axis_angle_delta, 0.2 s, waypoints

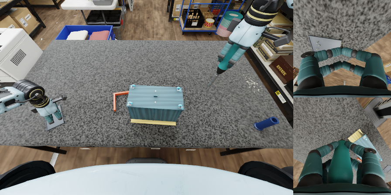R 456 -287 1158, 2 -2 -100, -70 71 -3, 12, tips 18 -15 129, 19 13 129, -19 7 128, -19 -8 128. L 366 477 870, -4 17 -98, -80 -60 -7, 0, tips 19 6 109, 19 -7 109, -19 -6 109, -19 6 109. Base. Head 0 58. Camera 122 0 1445, 53 0 -85, 0 -100 0

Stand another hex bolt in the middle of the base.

right position: 0.0 0.0 0.1; rotation: 0.75 -0.65 0.13 0.1; gripper: 0.0; thumb: -0.2 2.6 -1.5; index: 0.5 -3.5 -2.4; middle: 0.6 -2.4 -1.5; ring: 0.6 2.3 -1.5
left position: 0.7 -5.5 4.1; rotation: -0.21 0.84 0.49 0.5; thumb: 0.0 -0.4 -0.3; index: 0.0 0.6 -0.4; middle: 0.0 0.5 -0.4; ring: 0.0 -0.5 -0.4
base: 0.0 0.0 0.0
